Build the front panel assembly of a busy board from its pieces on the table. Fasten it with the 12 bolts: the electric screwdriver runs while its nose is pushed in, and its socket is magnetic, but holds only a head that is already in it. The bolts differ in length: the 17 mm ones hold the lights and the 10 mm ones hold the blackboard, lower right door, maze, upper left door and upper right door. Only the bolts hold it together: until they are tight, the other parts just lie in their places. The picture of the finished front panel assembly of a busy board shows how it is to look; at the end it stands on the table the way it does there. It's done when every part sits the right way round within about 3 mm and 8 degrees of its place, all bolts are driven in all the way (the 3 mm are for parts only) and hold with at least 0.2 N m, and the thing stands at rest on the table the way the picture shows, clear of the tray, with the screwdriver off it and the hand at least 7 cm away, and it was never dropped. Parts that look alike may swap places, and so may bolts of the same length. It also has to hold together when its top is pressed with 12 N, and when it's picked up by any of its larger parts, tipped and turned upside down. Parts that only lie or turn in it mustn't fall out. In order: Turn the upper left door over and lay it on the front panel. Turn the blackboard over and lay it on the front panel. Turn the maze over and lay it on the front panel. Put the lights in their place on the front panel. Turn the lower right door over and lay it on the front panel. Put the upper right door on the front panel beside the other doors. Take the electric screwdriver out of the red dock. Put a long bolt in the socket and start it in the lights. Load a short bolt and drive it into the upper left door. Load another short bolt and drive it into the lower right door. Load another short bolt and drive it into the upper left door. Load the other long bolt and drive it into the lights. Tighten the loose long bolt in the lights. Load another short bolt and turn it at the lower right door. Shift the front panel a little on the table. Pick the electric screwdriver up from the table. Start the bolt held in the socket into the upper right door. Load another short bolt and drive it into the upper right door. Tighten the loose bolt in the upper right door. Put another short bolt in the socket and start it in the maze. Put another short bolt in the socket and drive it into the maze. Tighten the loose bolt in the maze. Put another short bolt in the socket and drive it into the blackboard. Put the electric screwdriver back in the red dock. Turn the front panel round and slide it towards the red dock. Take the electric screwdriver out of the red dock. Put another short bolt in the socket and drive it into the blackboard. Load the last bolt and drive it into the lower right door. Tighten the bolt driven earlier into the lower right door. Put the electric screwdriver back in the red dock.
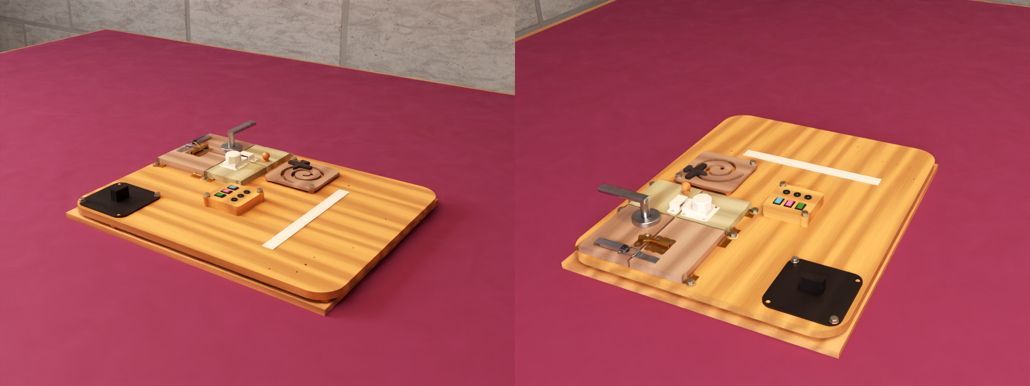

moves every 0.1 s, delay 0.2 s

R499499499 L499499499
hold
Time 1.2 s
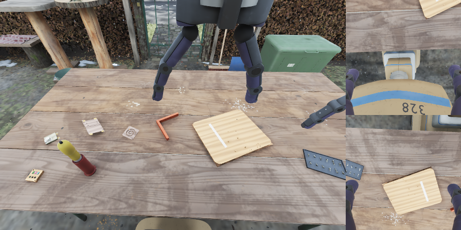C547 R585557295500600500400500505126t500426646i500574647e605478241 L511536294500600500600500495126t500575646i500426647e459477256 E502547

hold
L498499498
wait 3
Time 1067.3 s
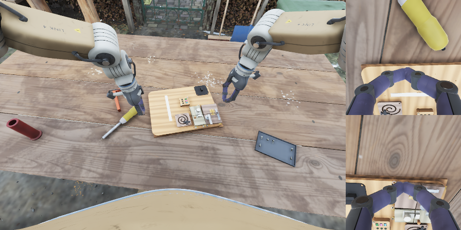C557 R556625351486599498517500401000t500494645i500504646e581531303 L468625336514599502483501598000t500506643i500499641e422524305 E500557

hold
hold
hold
hold
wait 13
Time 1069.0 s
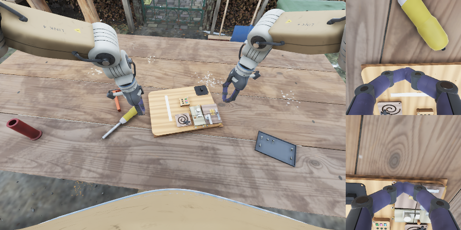C557 R556625351486599498517500401000t500494645i500504646e581531303 L468625336514599502483501598000t500506643i500499641e422524305 E500557

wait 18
R499499498
R499501498 L500502499
R499503498 L501507499
R498506497 L502511499
R498509497 L503513500501501501500e506518502
R497510497 L503514501
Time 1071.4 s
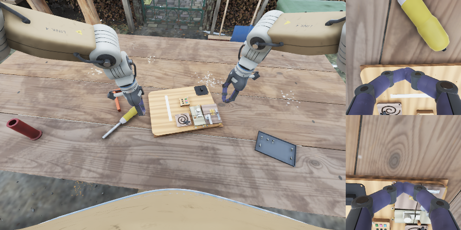C557 R555626351486599498517500401000t500494645i500504646e581532303 L468627336514599502483501598000t500506643i500499641e422526305 E500557

R497509497500500501500 L503514500
R497507497 L502512500
R498508496e491506501 L502511499
R498507497 L501508499
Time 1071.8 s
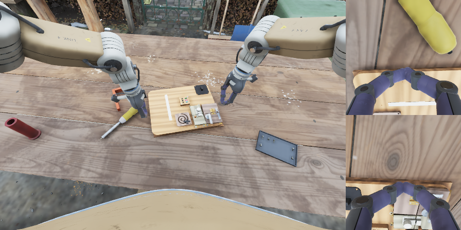C557 R554629350486599498517500401000t500494645i500504646e580534303 L469632336513599502483500599000t500506643i500499641e424531305 E500557

R499505499 L500506499
R500506498 L499506498500501500500
R500503498 L499503499
R500503498 L500503498
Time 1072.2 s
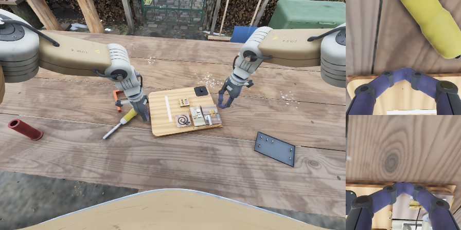C557 R554635350486599498517500401000t500494645i500504646e579539304 L470639337513599502484500599000t500506643i500499641e426536306 E500557

R500502498500500500500e494510500 L500502498
hold
L499499499
hold
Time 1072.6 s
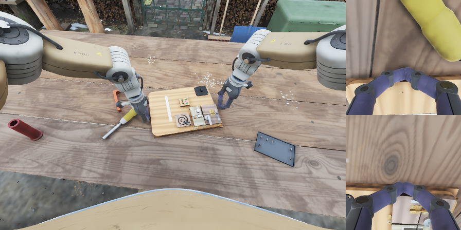C557 R554637350486599498517500401000t500494645i500504646e578541304 L470640337513599502484500599000t500506643i500499641e427537306 E500557

hold
R500498498
hold
hold
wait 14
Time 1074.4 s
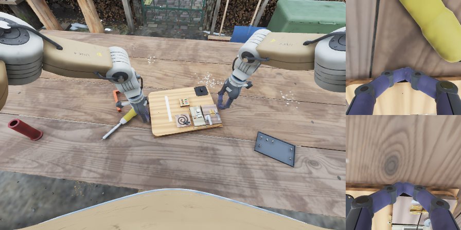C557 R554637350485599498517500401000t500494645i500504646e578541304 L470641337513599502484500599000t500506643i500499641e427537306 E500557

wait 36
R499498497 L500499498
R498498497 L501499499
R497498498 L502499499
R497498498 L502498499
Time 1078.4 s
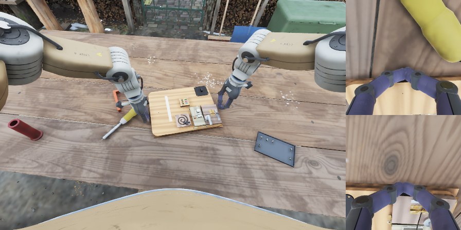C557 R553637350485599498517500401000t500494645i500504646e578541304 L470641337513599502484500599000t500506643i500499641e427537306 E500557

R497498497 L502498499
R497498497 L502498500
R497498497
R497498497 L501499499
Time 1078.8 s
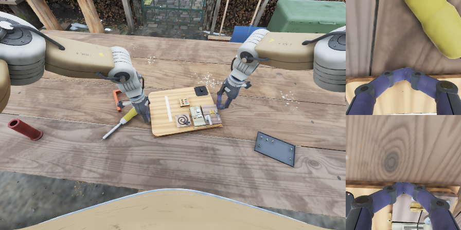C557 R552637350486599498517500401000t500494645i500504646e577541304 L471641337513599502484500599000t500506643i500499641e428538306 E500557

hold
hold
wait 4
L500499499
hold
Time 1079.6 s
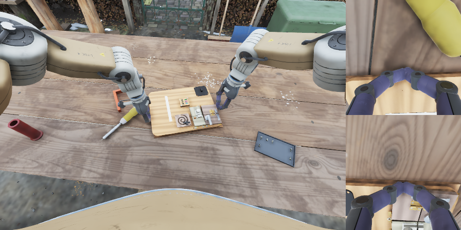C557 R551637350486599498517500401000t500494645i500504646e577541304 L472641337513599502484500599000t500506643i500499641e429538306 E500557

hold
hold
hold
hold
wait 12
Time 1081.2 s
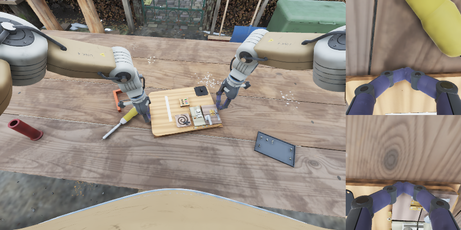C557 R551637350486599498517500401000t500495645i500504646e577541304 L472641337513599502484500599000t500506643i500499641e429538306 E500557

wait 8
R499498498
L501499499
hold
R498498497
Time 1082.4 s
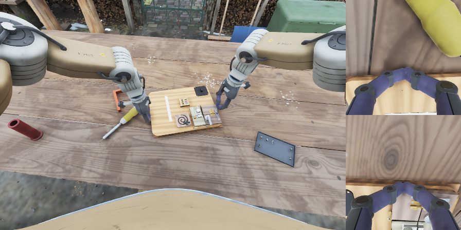C557 R551637350486599498517500401000t500495645i500504646e577541304 L472641337513599502484500599000t500506643i500499641e429538306 E500557

L501498499
hold
hold
hold
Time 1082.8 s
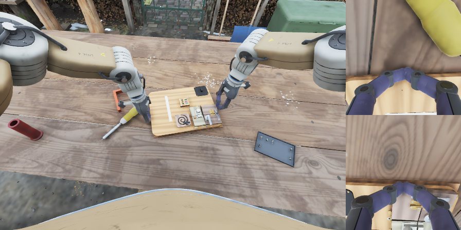C557 R551637350486599498517500401000t500495645i500504646e577541304 L472641337513599502484500599000t500506643i500499641e429538306 E500557

hold
hold
hold
hold
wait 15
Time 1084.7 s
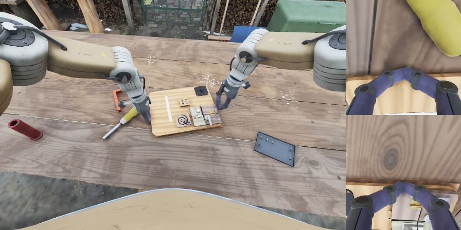C557 R551637350486599498517500401000t500495645i500504646e577541304 L472641337513599502484500599000t500506643i500499641e429538306 E500557

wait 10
L502499499
hold
R497499497 L502498499
hold
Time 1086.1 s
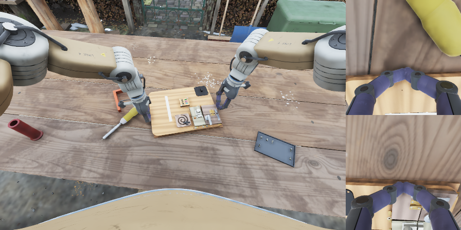C557 R551637350486599498517500401000t500495645i500504646e577541304 L472641337513599502484500599000t500505643i500499641e429538306 E500557

L503499499
hold
R497499498
hold
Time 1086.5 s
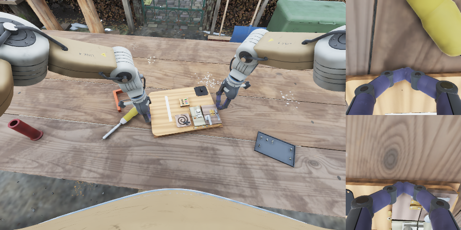C557 R551637350486599498517500401000t500495645i500504646e577541304 L472641337512599502484500599000t500505643i500499641e429538306 E500557

hold
hold
hold
hold
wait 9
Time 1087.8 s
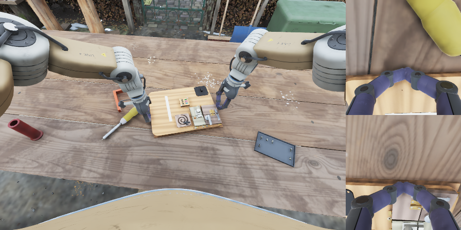C557 R551637350486599498517500401000t500495645i500504646e577541304 L472641337512599502484500599000t500506643i500499641e429538306 E500557

hold
hold
hold
hold
hold
hold
hold
hold
hold
hold
hold
hold
hold
hold
hold
hold
R496499497
hold
L504498499
hold
R495499497
L505499499
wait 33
R494499497
L505498500
L506498500
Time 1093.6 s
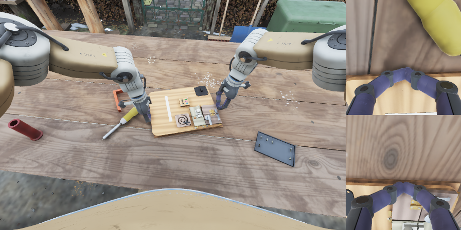C557 R551637350486599498516500401000t500495645i500504646e577541304 L472641337512599502484500599000t500506643i500499641e430538306 E500557

R493499497
hold
hold
hold
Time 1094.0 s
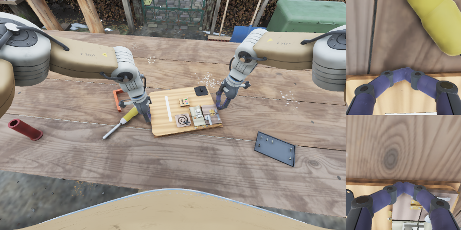C557 R551637350487599498516500401000t500495645i500504646e577541304 L472641337512599502484500599000t500505643i500499641e430538306 E500557

hold
hold
hold
hold
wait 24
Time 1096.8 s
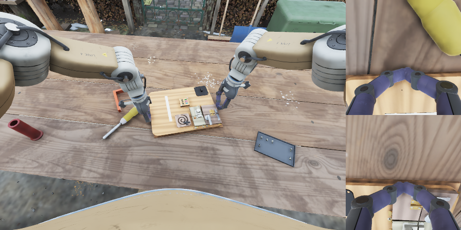C557 R551637350487599498516500401000t500495645i500504646e577541304 L472641337512599502484500599000t500505643i500499641e430538306 E500557

hold
hold
hold
hold
R493499496
L507498499
R492499496
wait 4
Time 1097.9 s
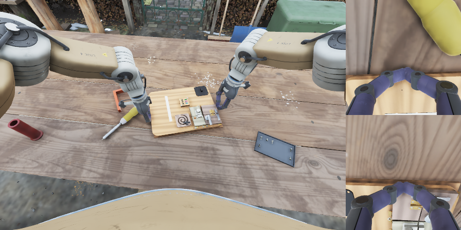C557 R551637350487599498516500401000t500495645i500504646e577541304 L472641337512599502484500599000t500505643i500499641e430538306 E500557

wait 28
L507498500
L508498500
R491499496
hold
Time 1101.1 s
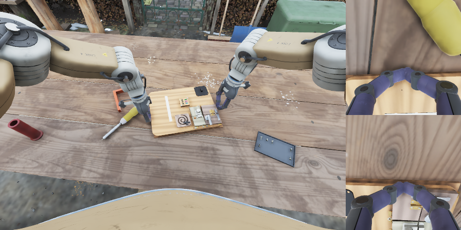C557 R551637350487599498516500401000t500495645i500504646e577541304 L472641337512599502484500599000t500505643i500499641e430538306 E500557

hold
hold
hold
hold
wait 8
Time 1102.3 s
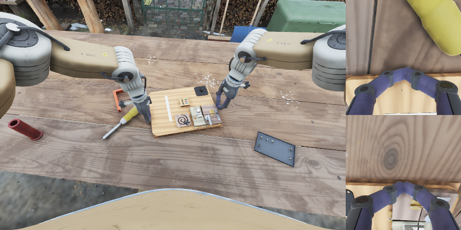C557 R551637350487599498516500401000t500495645i500504646e577541304 L472641337511599502484500599000t500505643i500499641e430538306 E500557

hold
hold
hold
hold
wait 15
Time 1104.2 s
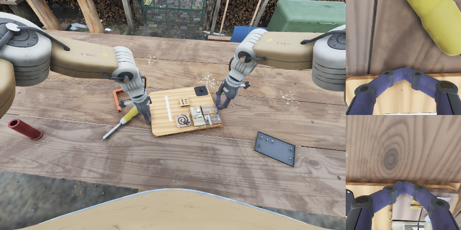C557 R551637350487599498516500401000t500495645i500504646e577541304 L472641337511599502484500599000t500505643i500499641e430538306 E500557

hold
hold
L509498500
R490499496
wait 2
Rt500525484
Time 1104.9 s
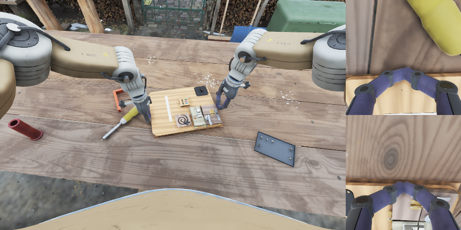C557 R551637350487599498516500401000t500495645i500504646e577541304 L472641337511599502484500599000t500505643i500499641e430538306 E500557

Rt500517490 Li500529480
Rt500518489 Li500527482
hold
hold
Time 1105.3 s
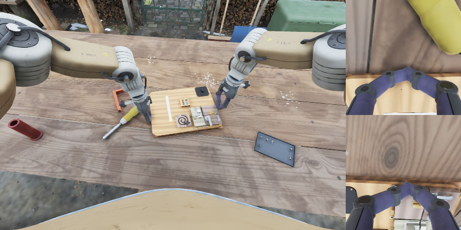C557 R551636350487599498516500401000t500503639i500504646e577541304 L472641338512599502484500599000t500506644i500501639e430538306 E500557

Lt500476484
hold
hold
hold
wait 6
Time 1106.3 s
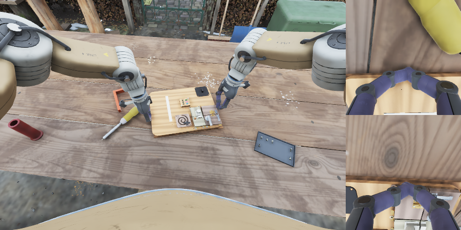C557 R551636350487599498516500401000t500503640i500504646e576541304 L472641338511599502484500599000t500507644i500502639e431538306 E500557

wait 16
L507499499
R494500496 L506499499
R496500497 L505499499
R498500497 L504499498
R499500497 L503499498
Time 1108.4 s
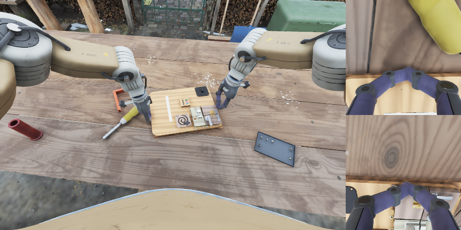C557 R551636350487599498516500401000t500503640i500504646e576541304 L472641338512599502484500599000t500507644i500502639e430538306 E500557

R501500497 L502499498t500475484
R503500498 L500499498
R504500499 L499499498
R504499499 L498498498i500527481
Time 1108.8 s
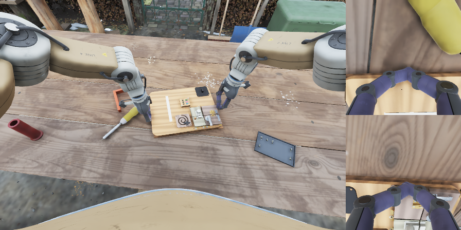C557 R551636350486599498517500401000t500503640i500504647e577541304 L472641337512599502484500599000t500507644i500502639e430538306 E500557

hold
hold
hold
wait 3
R501499498t500516490i500461469
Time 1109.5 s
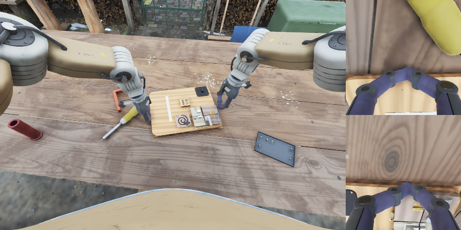C557 R552637350485599498517500401000t500503640i500504647e577541304 L472641337513599502484500599000t500507644i500502639e429538306 E500557

Rt500507497i500473482
R500500497t500493504i500495496
R499500497t500486506i500506500
R499500497i500506500
Ri500504499
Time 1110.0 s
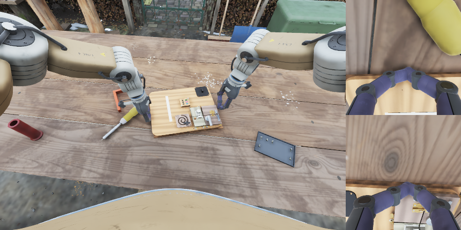C557 R552637350485599498517500401000t500501641i500506647e577541304 L472641337513599502484500599000t500507644i500502639e429538306 E500557

R500499498
hold
hold
hold
hold
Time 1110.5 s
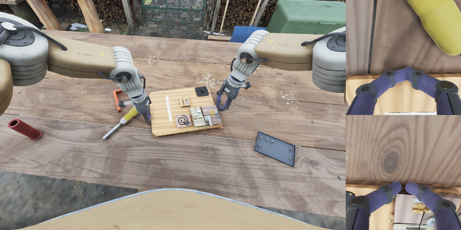C557 R552638350485599498517500401005t500489646i500511646e577542304 L472641337513599502484500599000t500507644i500502639e429538306 E500557

hold
hold
hold
hold
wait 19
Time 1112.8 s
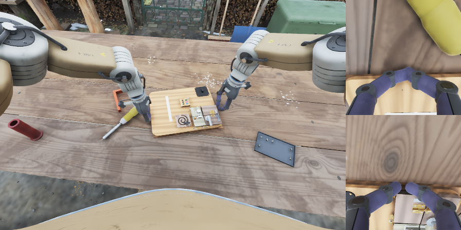C557 R552638350485599498517500401005t500489646i500511646e577542304 L472641337513599502484500599000t500507644i500502639e429538306 E500557

hold
hold
hold
hold
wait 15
